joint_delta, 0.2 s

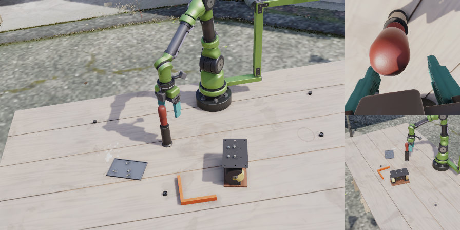R joints 40 1 -7 124 -17 64 -18, 208 -218 153, 1 0 -100, -72 -69 -1, 71. Camera 1516 -245 1210, -77 2 -64, 11 99 -11

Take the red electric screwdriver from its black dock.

R496536501466498496509491
